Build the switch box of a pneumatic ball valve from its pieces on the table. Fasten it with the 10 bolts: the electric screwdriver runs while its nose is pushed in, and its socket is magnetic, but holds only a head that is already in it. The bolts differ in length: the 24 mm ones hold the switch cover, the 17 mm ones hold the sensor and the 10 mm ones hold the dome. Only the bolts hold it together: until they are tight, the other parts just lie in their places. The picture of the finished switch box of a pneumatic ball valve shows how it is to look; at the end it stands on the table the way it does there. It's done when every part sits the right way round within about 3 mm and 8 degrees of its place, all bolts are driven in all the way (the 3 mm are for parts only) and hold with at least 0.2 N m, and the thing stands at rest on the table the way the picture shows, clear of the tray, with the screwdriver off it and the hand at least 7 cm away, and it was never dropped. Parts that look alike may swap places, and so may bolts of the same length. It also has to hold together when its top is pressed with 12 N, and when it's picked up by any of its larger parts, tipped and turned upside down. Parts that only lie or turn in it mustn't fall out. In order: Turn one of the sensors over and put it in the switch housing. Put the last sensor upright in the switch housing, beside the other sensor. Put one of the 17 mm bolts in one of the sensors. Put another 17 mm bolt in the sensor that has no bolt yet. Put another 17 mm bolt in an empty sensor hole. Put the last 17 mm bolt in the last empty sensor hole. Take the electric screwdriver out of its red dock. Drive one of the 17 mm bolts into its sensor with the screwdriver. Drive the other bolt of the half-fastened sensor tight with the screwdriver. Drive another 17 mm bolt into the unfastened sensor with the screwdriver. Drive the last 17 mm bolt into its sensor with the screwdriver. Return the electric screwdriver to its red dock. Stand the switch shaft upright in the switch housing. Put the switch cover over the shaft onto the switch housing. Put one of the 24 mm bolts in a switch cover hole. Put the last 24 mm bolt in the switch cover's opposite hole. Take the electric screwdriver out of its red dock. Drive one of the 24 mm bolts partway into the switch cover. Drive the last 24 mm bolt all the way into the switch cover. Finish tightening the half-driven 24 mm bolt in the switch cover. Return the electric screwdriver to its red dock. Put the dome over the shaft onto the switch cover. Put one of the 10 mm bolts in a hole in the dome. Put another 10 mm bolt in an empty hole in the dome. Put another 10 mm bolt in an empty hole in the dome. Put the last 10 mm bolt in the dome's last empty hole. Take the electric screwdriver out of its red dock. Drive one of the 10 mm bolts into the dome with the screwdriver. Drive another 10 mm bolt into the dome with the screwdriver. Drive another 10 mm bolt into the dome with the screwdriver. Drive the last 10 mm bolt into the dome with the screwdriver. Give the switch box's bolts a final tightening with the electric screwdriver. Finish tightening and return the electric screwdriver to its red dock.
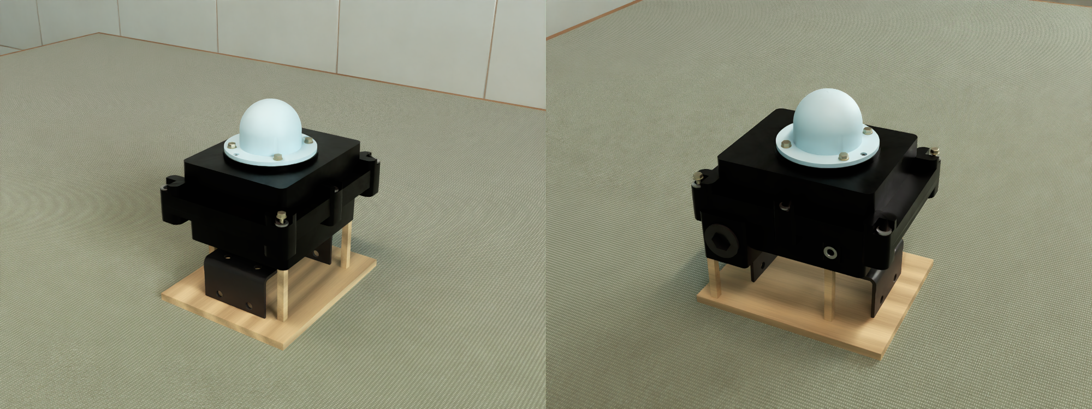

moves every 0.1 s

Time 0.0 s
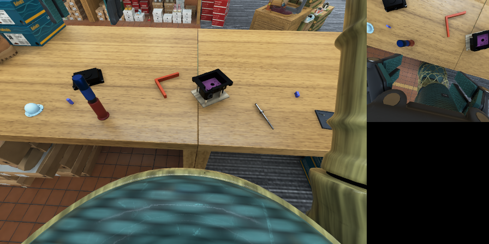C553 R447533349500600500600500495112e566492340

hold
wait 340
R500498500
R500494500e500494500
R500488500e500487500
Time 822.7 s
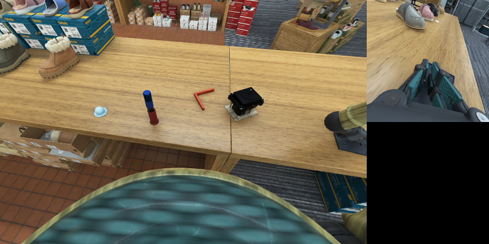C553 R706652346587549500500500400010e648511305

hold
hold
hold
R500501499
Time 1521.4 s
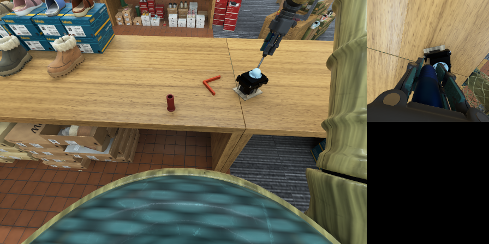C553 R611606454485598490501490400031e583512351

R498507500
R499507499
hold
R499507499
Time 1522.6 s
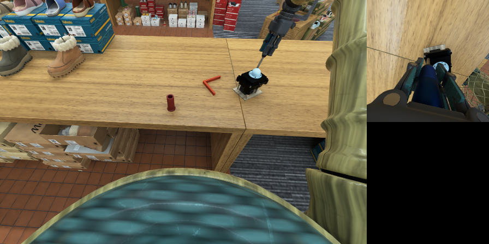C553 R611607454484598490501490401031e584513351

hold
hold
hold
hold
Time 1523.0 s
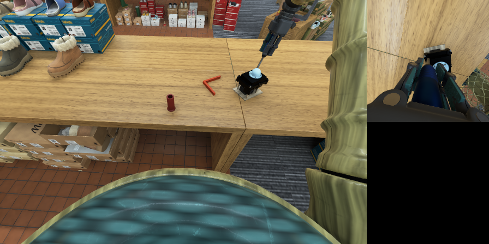C553 R611607454484598490501490401031e584513351

hold
hold
hold
hold
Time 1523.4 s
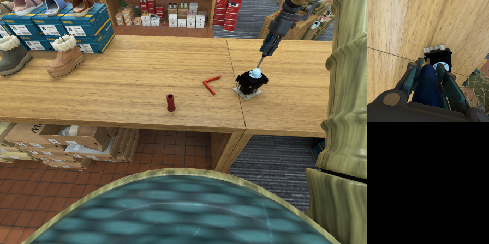C553 R611607454484598490501490401031e584513351

hold
hold
hold
hold
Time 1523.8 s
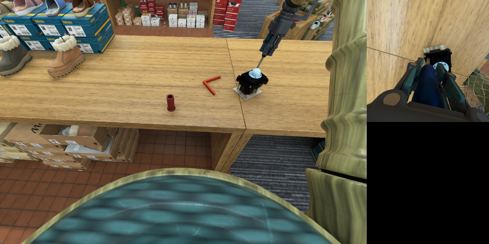C553 R611607454484598490501490401031e584513351

hold
hold
hold
hold
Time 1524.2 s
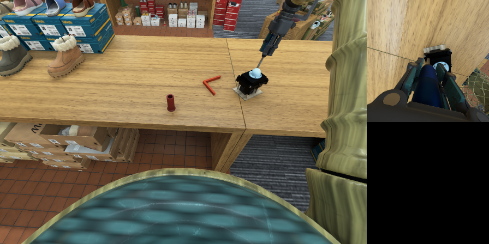C553 R611607454484598490501490401031e584513351

hold
hold
hold
hold
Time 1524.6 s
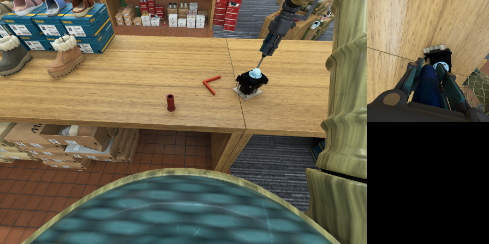C553 R611607454484598490501490401031e584513351

hold
hold
hold
hold
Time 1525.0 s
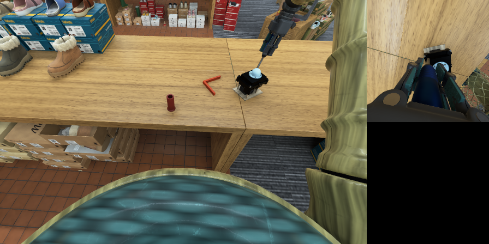C553 R611607454484598490501490401031e584513351

hold
hold
hold
hold
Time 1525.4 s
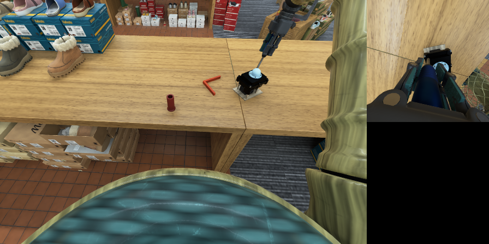C553 R611607454484598490501490401031e584513351

hold
hold
hold
hold
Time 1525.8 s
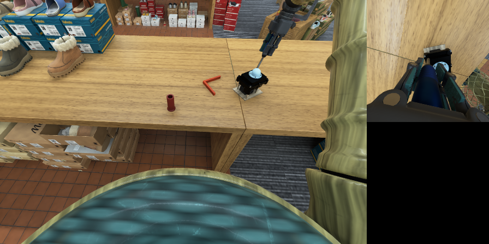C553 R611607454484598490501490401031e584513351

hold
hold
hold
hold
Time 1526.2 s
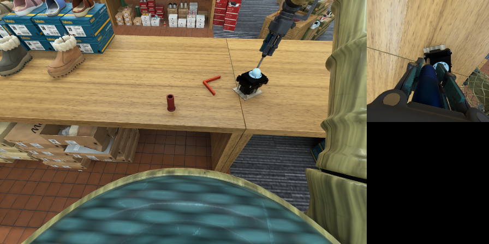C553 R611607454484598490501490401031e584513351

hold
hold
hold
hold
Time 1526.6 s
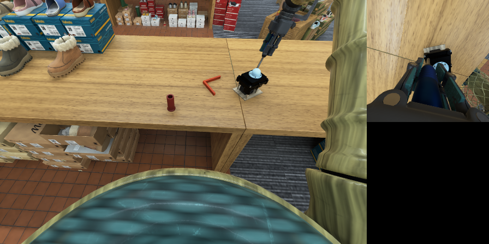C553 R611607454484598490501490401031e584513351

hold
hold
R500506500
R500502500
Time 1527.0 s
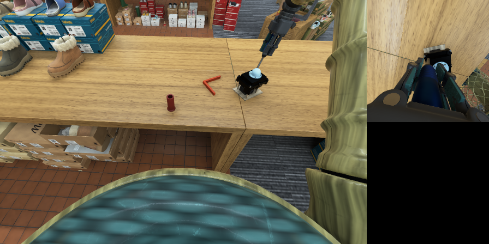C553 R611607454484598490501490401031e584513351

R500497501
R500494501
R498492497503501497500
R496489493506501493500
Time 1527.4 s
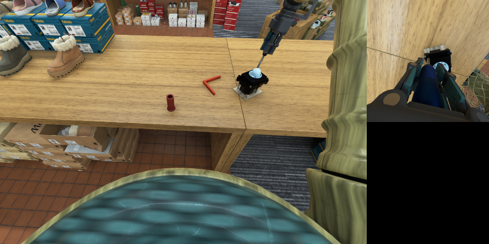C553 R611605453486599491500491400031e582510349

R494488490508500490500
R494490490508500490500
R497495494505500494500
hold
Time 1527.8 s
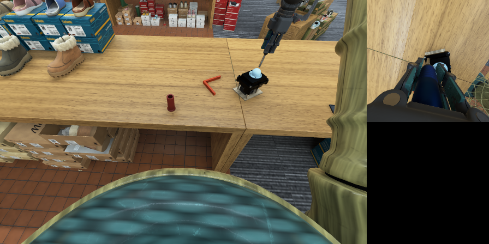C553 R609601450498600502499502400031e574498344

hold
hold
hold
R499497499
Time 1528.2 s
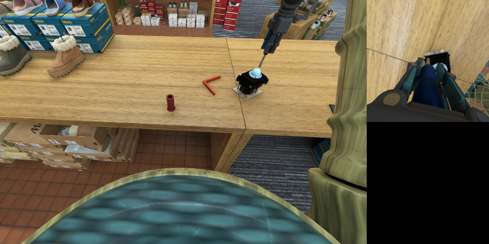C553 R609602450498600502499502400031e574498344

hold
hold
hold
hold
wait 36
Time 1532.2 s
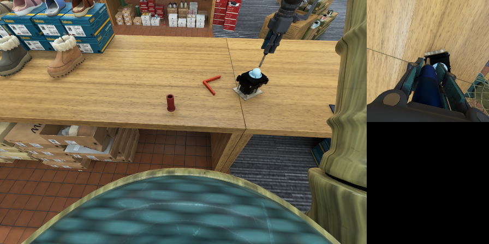C553 R609602450498600502499502400031e574498344

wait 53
R499499503
R499501508
R499503510
R500505508
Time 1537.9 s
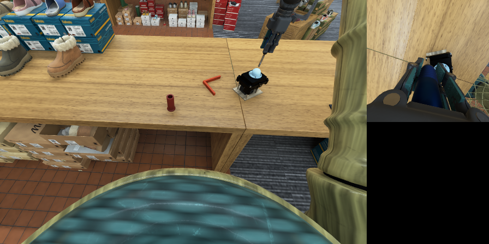C553 R609602452498600502499502400031e574501346

R500502504
hold
R499498499
hold
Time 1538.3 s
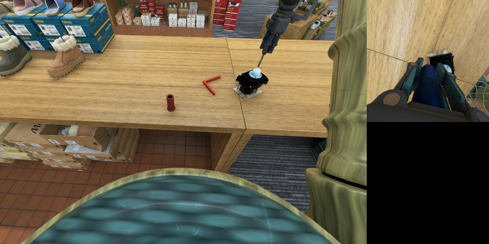C553 R609603454498600502499502400031e574502347

hold
hold
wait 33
R497501500
R494504500
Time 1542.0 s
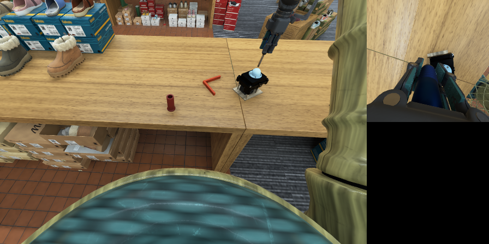C553 R609604454498600502499502400031e574502347

R494506500
R496505499
R498504499
R499502499
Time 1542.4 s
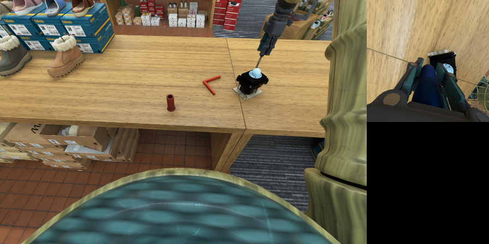C553 R607607454498600502499502400031e573503347

R500501500
hold
hold
R499498499
hold
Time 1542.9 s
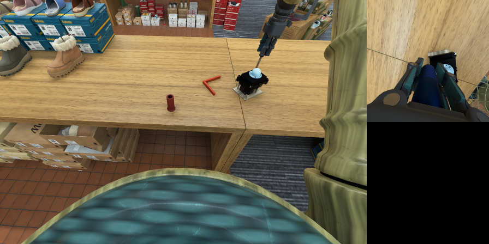C553 R607607454498600502499502400031e573503347

hold
R499500499
hold
R499501499
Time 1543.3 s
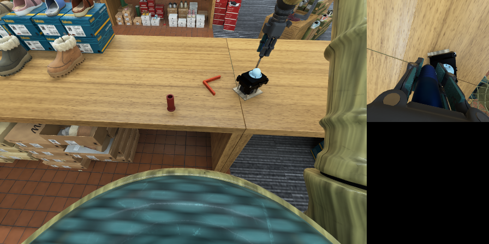C553 R607608454498600502499502400031e573503347

hold
R500501499
R500501500
hold
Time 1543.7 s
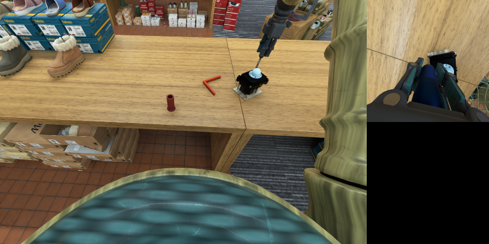C553 R607608454498600502499502400031e573503348

hold
hold
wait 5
R500502500
R500504500
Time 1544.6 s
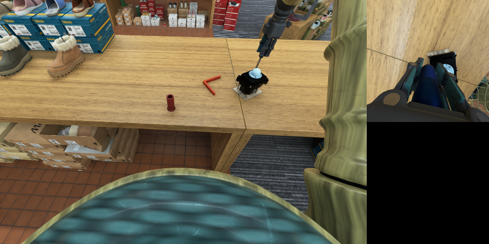C553 R607608454498600502499502400031e573503348

R500505500
hold
R500504499
R499505499
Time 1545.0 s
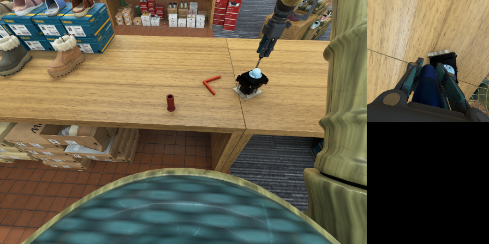C553 R607609454498600502500502400031e573503348

R499505500
hold
R499505500499501500500
R499505499
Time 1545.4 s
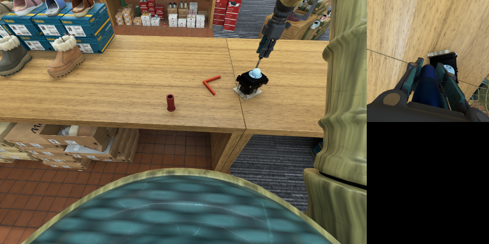C553 R607610454499600502499502400031e573504348

R500506499
hold
hold
hold
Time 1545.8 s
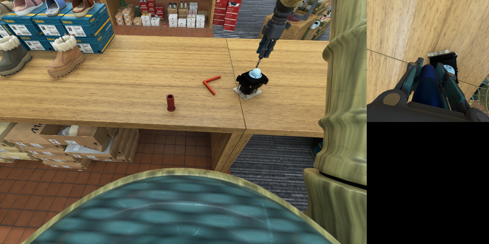C553 R607610454499600502499502400031e573504348

hold
hold
hold
hold
hold
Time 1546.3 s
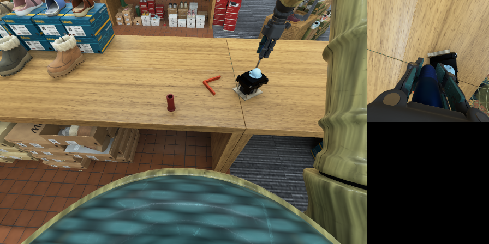C553 R607610454499600502499502400031e573504348

Re493503503
R499500499
R499495500
R500490499
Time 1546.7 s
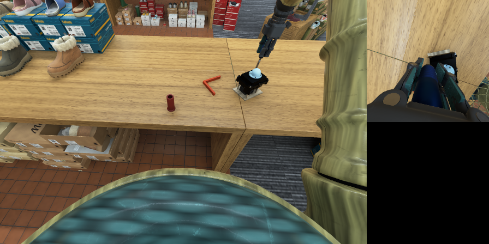C553 R607609454499600502499502400031e571504348

R501486499
R503480499
R503481499
R502490499
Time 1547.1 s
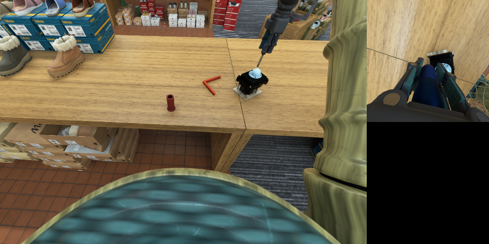C553 R608602454498600502499502400031e572501347

R501496500
hold
hold
hold
hold
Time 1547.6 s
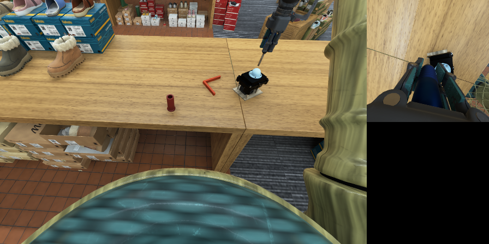C553 R608602454498600501499501400031e572501347

hold
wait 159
R497497499500498500500
R493494497500491500500
R487490494500483500500
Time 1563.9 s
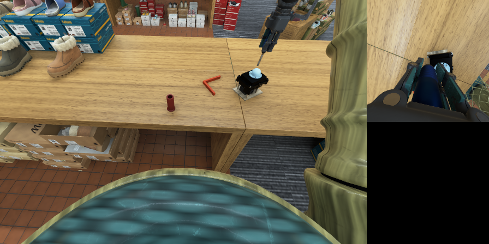C553 R606601453498600501509501400031e572500346

R481486491500475500500
R476484489500470500500
R475485488500468500500
R474487489500468500500
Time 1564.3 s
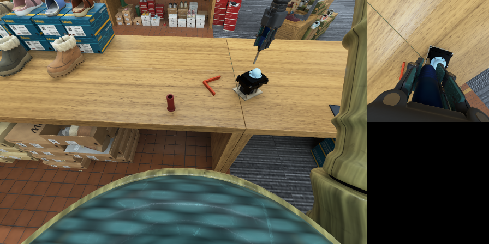C553 R597595448498600501551502414031e571493340

R473489489500468500500
R473491488500468500500
R473493488499467501500
R472495488499467501500
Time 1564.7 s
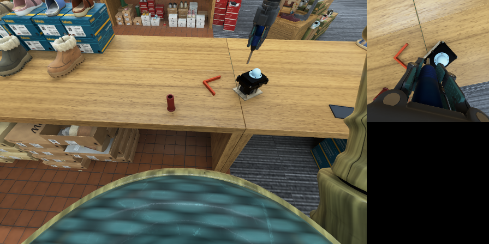C553 R585592444498600499586502448031e572486335

R472497488500468500500
R471498487500468500500
R470497487500468500500
R471498488500468500500
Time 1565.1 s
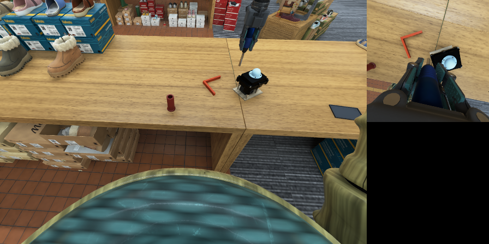C553 R573592438499600499600501494031e574482331

R471499488500468501500
R471499487499468501500
R472498488499468500500
R472498489500468500500
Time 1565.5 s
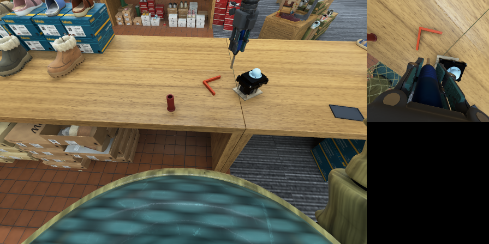C553 R560592433500600498591501542031e576480328

R471498489500468500500e509499496
R470499488500468500500
R470498488500468501500
R470499488500468501500
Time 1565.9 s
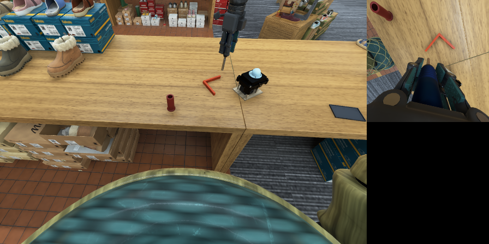C553 R549592429500600498566502576031e578479327

R471499488500468500500
R471500487500468500500
R470499487500468500500
R471498487499468500500
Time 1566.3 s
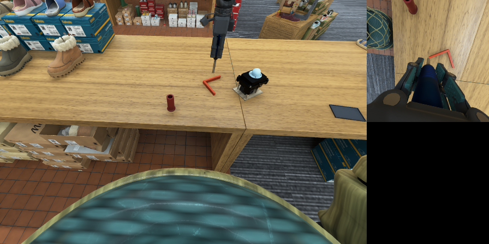C553 R535592423502600498516501599031e580479327

R471498487499468500500
R471499487500468501500
R471499487500468501500
R471498488500468500500
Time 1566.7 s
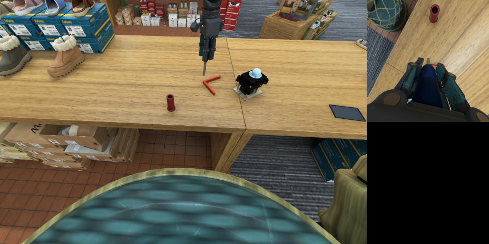C553 R523592417502600499468502595031e581481328

R471498487500468500500
R470498487500468500500e505508506
R471497487499468501500
R472498488499468501500
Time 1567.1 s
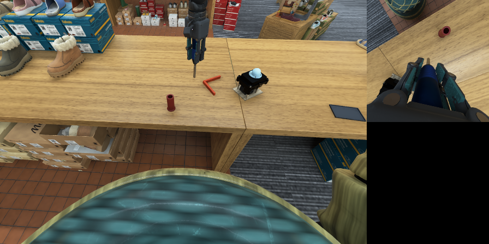C553 R512591412503600500432502573031e582484330

R472499488500468500500
R472500487500468500500
R472502486500468500500
R473505488500468501500
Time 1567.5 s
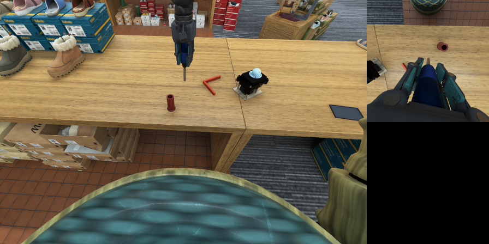C553 R500592407503600501405503532031e581487333

R474507489500468501500
R475510489500468500500
R475513489500468500500
R475515489500469500500e497519516
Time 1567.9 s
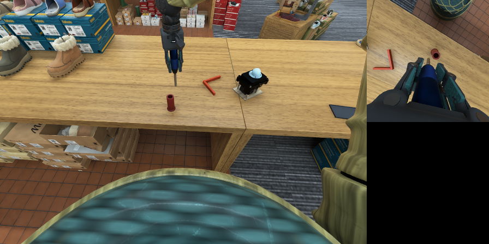C553 R487597402502600502402502478031e579492339

R477517490500471500500
R482519492499476501500
R490519495500486501500
R496515498500494500500
